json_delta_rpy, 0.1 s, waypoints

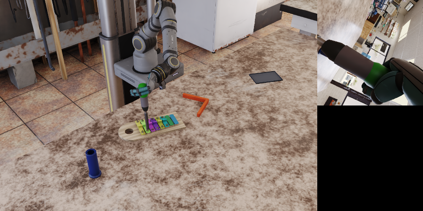R 453 -384 218, -46 -85 -25, 84 -51 19, 0, tips 12 36 101, 17 40 103, 4 36 101. Base. Camera 1393 -1051 967, -62 53 -58, 66 75 -3

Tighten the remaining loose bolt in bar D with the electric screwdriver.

{"arm": {"position": {"x": 0.0, "y": 0.2, "z": -3.4}, "rotation": {"roll": 0.1, "pitch": 0.2, "yaw": 0.0}, "thumb": {"thumb_x": 6.8, "thumb_y": 18.2, "thumb_z": -8.2}, "index": {"index_x": -2.0, "index_y": -22.9, "index_z": -15.9}, "middle": {"middle_x": 0.7, "middle_y": -0.8, "middle_z": -1.3}}, "base": {"forward": 0.0, "left": 0.9, "turn_left": 0.0}}
